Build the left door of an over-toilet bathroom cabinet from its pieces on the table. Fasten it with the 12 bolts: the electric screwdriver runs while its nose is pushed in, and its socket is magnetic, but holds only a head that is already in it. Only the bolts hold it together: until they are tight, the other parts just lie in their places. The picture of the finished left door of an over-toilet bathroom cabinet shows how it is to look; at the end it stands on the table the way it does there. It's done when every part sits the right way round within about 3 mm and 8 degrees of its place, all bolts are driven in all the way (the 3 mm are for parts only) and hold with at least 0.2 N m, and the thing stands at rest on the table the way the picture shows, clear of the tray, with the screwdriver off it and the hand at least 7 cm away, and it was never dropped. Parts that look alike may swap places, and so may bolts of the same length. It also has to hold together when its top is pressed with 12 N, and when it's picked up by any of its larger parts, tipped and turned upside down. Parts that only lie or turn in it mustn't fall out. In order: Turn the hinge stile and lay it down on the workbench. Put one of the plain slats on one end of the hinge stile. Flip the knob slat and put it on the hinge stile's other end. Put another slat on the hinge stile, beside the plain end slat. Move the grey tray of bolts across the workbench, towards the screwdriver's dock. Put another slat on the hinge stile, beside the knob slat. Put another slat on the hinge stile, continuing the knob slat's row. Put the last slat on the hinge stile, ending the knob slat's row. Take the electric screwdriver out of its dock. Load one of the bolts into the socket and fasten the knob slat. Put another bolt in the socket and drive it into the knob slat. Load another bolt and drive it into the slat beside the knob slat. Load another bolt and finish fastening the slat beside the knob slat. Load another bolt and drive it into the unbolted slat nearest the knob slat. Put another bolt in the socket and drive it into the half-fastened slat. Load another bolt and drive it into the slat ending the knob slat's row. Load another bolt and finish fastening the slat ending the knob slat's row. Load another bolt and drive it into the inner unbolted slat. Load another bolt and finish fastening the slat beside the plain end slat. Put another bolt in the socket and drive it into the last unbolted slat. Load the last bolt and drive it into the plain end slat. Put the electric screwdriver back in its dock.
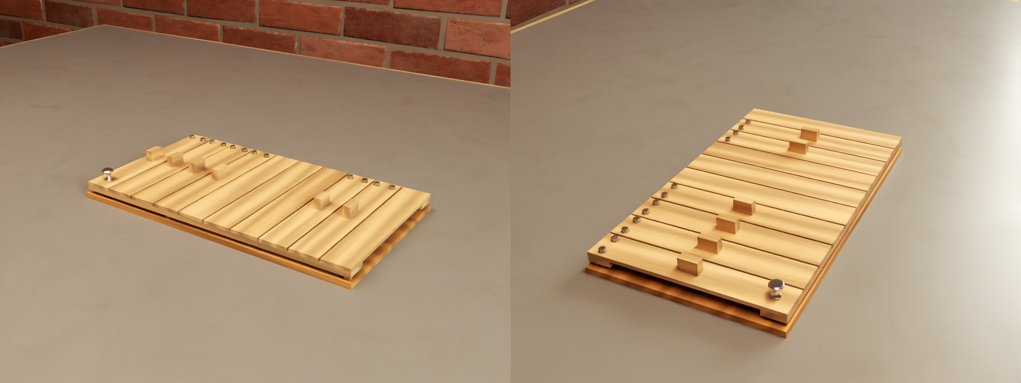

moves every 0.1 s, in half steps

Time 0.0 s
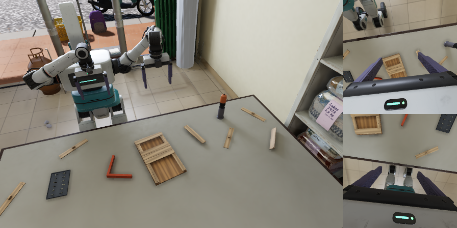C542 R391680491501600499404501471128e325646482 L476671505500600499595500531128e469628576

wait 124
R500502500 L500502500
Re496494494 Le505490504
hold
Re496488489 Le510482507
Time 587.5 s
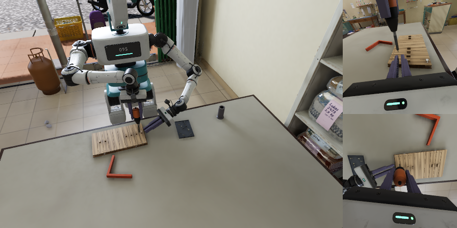C542 R447704472501600499400501493037e373642483 L456735479420539455451500587009e535693578

R528516472500476500500 L583506546530500452500
R529520471500474500500 L591508547533500444500
R527522476498478499500 L594506546534500442500
R520522482498484499500 L594504546534500442500
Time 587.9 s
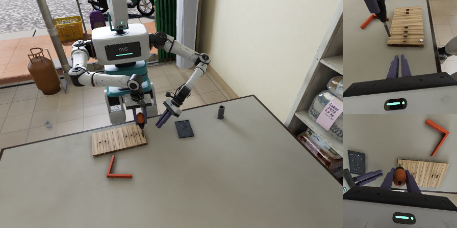C542 R453708466500600500403500477037e381644485 L472736488439571465450499587009e547673577

R511514489498490499500 L594504544534498442500
R504508495 L593504543534498442500
L587504546536500443500
R500500500 L580504543532500448500
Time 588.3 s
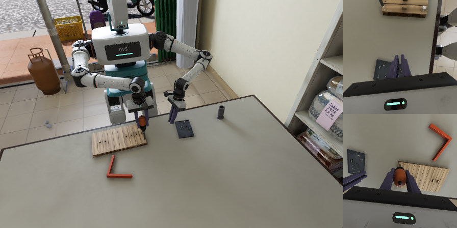C542 R455712464501600499404500471037e383645486 L495737499481598489449500586009e548666570

L568510534525500458500
R500498500 L554516528518500471500
L536518519511500483500
L520516510
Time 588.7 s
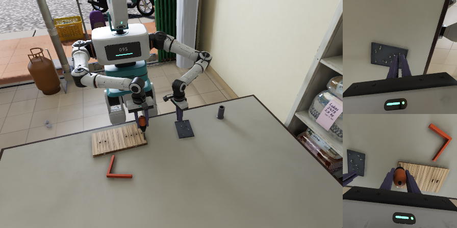C542 R455712464501600499404500471037e383645486 L508739504504600502448501585009e546666566

L508512507
L503508503
hold
hold
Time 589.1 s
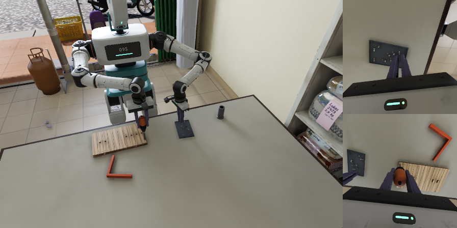C542 R455712464501600499404501471037e383645486 L509741505505600503448500586009e546666567

hold
hold
hold
hold
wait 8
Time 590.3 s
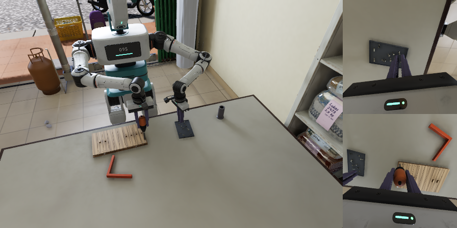C542 R455712464501600499404501471037e383645486 L509741505505600503448500586009e546666567

hold
hold
hold
hold
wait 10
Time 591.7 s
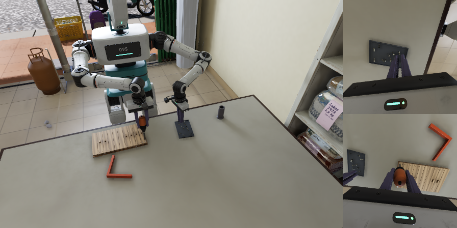C542 R455712464501600499404500471037e383645486 L509741505505600503448500586009e546666567

hold
hold
hold
hold
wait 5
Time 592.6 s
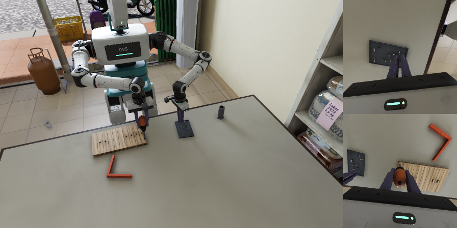C542 R455712464501600499404501471037e383645486 L509741505505600503448500586009e546666567

hold
hold
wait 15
L499500502501500498500
R500502500 L501504503505500493500
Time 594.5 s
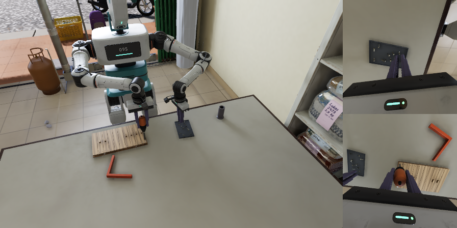C542 R455712464501600499404500471037e383645486 L509741505505600503448500586009e546666566

R501504503 L502510501507500488500
R501506503502500501500 L502516501509500484500
R499506502 L501518503511500483500
R500506500 L502518501507498488500
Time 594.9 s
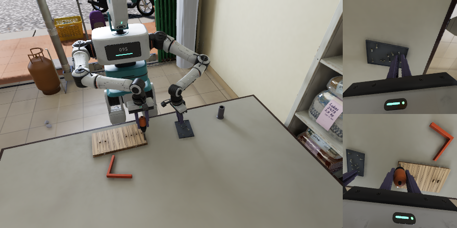C542 R455713465500600500404500471037e383646486 L509744506516598510448500586009e543669560

R501506498 L500516500502498494500
R500504500 L499512502501500498500
L499508502
hold
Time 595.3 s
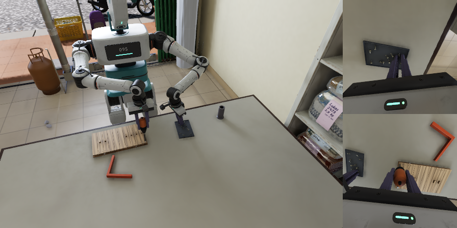C542 R455715464501600500404500471037e383647486 L509747506519598511448500585009e541670558

hold
R500498500 L500500500500500500503
L500500500500500500503
L500500500500500500503
L500500500500500500503
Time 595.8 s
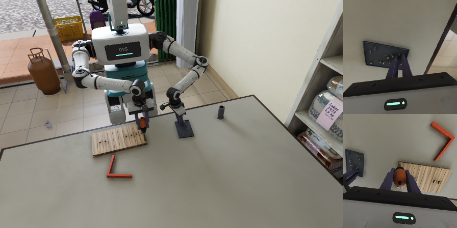C542 R455715464501600500404501471037e383647486 L509747506518598511448500585012e541670558

L500500500500500500495
hold
hold
hold
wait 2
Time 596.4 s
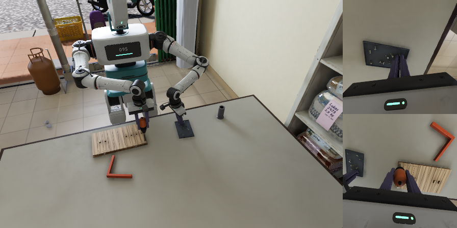C542 R455715464501600500404500471037e383647486 L509747506518598511448500585004e541670558

hold
L498500499497500503500
L495500496494500510500
L493502495492500514500
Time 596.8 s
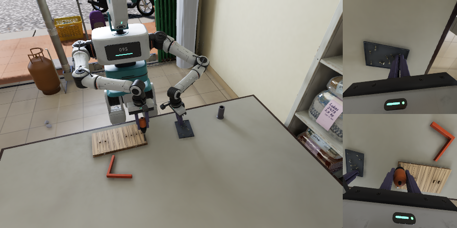C542 R455715464501600500404501471037e383647486 L509747505515598509448500585004e542670560

L493502495492500514500
L496502499494500509500
L498500499
L500500500
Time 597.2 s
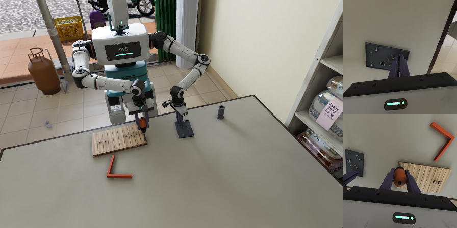C542 R455715464501600500404500471037e383647486 L508748505509600505448500585004e544669563

L502502501
L504504501
hold
hold
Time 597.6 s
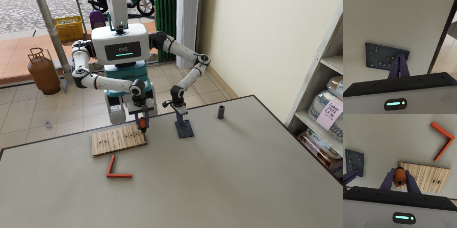C542 R455715464501600500404501471037e383647486 L508748505508600505448500585004e544669564

L502504501500500500495
hold
hold
hold
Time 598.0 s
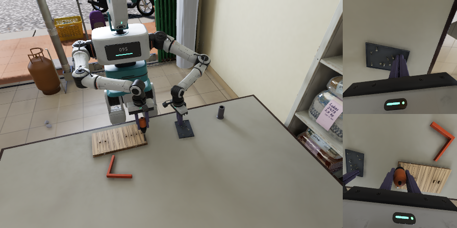C542 R455715464501600500404501471037e383647486 L508748505508600504448500585002e544669564

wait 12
L502500501
R500502500 L502496501
R499504502 L502486501
R499506502 L502474501
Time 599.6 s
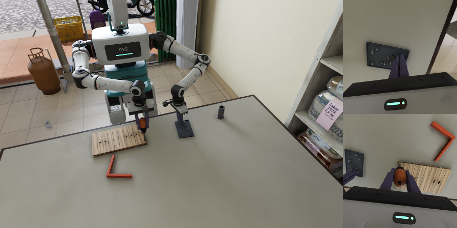C542 R455716465501600500404501471037e383647486 L508746505508600505448500585002e544669564

R500506500 L498468499499500502500
R500506500 L490464494497500507500
R500510500 L475464486491500518500
R500512500 L459470477484500530500
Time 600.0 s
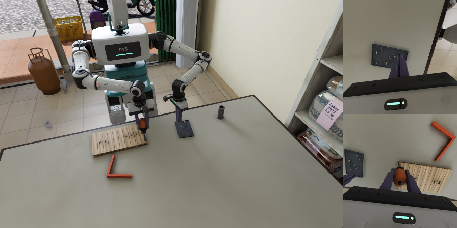C542 R455716464501600500404501471037e384648486 L504738503499600499448500585002e546666566

R499510502 L443478471477502541500
L429484463472502549500
L421486460469502556500
R498510499 L421484460468502558500
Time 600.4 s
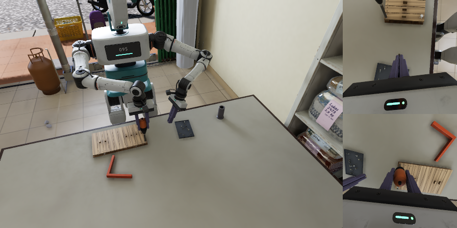C542 R455716465501600499404500471037e383648486 L489734495462590480450498586002e548667575

L425484461466500558500
L425486461466500559500
L425486461467500556500e487542521
L428488460469500550500
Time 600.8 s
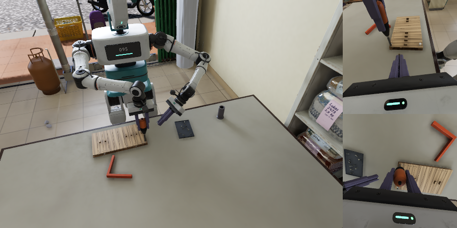C542 R455717465501600500404501471037e383648486 L472731487429559461451498587002e547674581

L433496463476500540500
L439506465483498527500
L442516468489498517500
R500510500 L444522469
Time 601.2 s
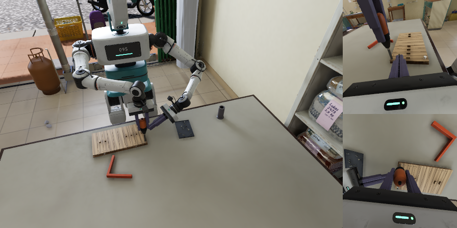C542 R455717465501600500404501471037e383648486 L459733480420540455451499587002e539688579

L448526473
L456526476
L464526481
L477522487
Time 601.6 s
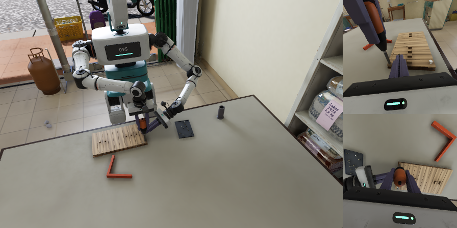C542 R455717465501600500404500471037e384648486 L450738475420540455451499587002e533693572

L490516492
L499512497
L500506500
R500510500
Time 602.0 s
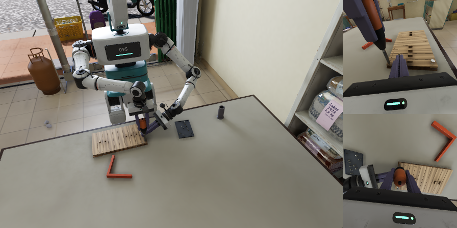C542 R455717465501600500404500471037e384648486 L449740474420540455451500587002e531695571

hold
hold
R499510502
hold
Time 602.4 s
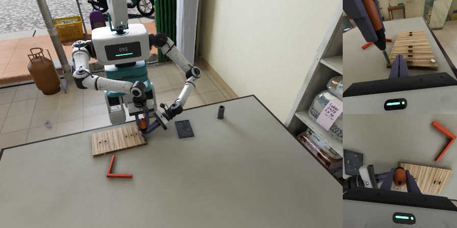C542 R455717465500600499404500471037e384648486 L449740474420540455451499587002e532695571

R500510500
R500510500
hold
hold
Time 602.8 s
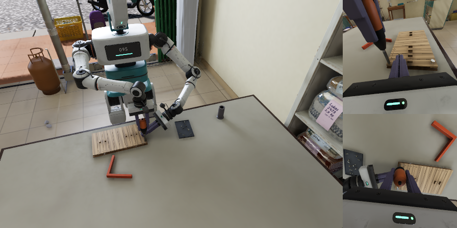C542 R455717465500600499404500471037e384648486 L449740474420540455451500587002e532694571

hold
R497510501
hold
hold
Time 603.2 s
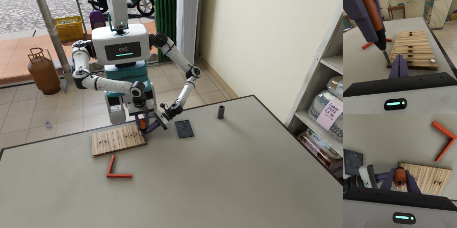C542 R455717465501600499404501471037e383648486 L449740474420540455451500587002e532694571

hold
hold
hold
hold
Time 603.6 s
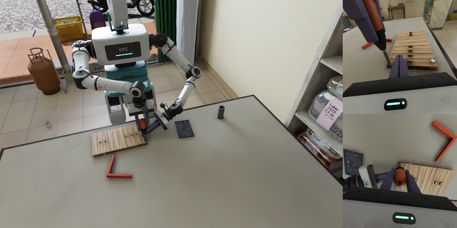C542 R455717465501600499404501471037e383648486 L449740474420540455451499587002e532694571

L500502500
L500504500
L498506499
L498508499
